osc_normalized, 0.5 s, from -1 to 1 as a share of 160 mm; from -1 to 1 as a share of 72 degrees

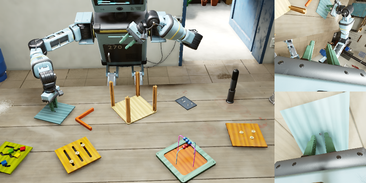R 560 -397 47, 0 -1 -100, 93 -36 0, 24. L 447 26 384, -6 -73 -68, -6 -68 73, 34. Base. Camera 1861 81 1049, -82 1 -57, 2 100 -2

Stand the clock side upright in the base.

[0.001, 0.002, -0.111, -0.007, 0.001, 0.000, 0.56, 0.000, 0.000, 0.000, 0.000, 0.000, 0.000, 0.39, 0.000, 0.000, 0.000]
